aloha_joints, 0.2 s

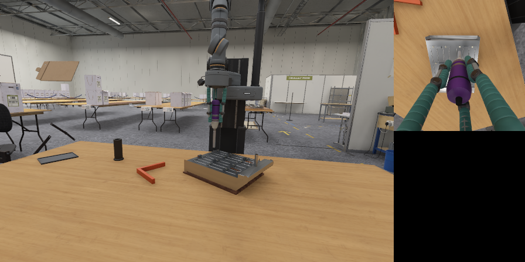R joints 26 -31 27 133 -6 23 -102, 478 -44 984, 1 0 -100, -98 -20 -1, 36. Torso joints 869. Base. Camera 1294 29 1086, -97 -18 -19, -19 98 2
[0.450, -0.539, 0.470, 2.322, -0.106, 0.393, -1.785, 0.28, 0.869, 0.000, 0.000, 0.000]

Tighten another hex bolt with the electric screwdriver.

[0.454, -0.540, 0.477, 2.315, -0.091, 0.397, -1.805, 0.00, 0.869, 0.000, 0.000, 0.000]
